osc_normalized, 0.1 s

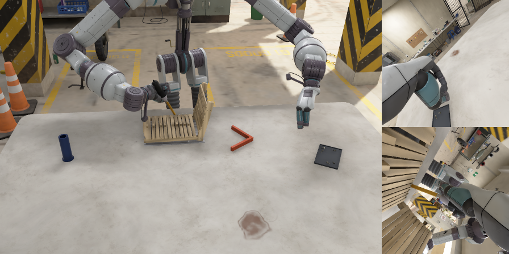R 289 -200 178, 10 100 0, -98 9 -19, 0, tips 86 117 98, 31 59 101, 7 49 87. L 770 148 141, 20 -9 -98, -69 69 -20, 0, tips 25 -51 133, 28 -66 135, 9 -55 82. Base. Camera 1711 -815 966, -75 37 -54, 44 90 0

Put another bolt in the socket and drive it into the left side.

[-0.001, -0.013, 0.033, 0.011, 0.004, 0.005, 1.00, 0.000, 0.000, 0.000, 0.000, 0.000, 0.000, 0.000, 0.000, 0.000, -0.026, -0.066, 0.047, 0.000, -0.049, -0.087, 1.00, 0.000, 0.000, 0.000, 0.000, 0.000, 0.000, 0.000, 0.000, 0.000, 0.000, 0.000, 0.000]
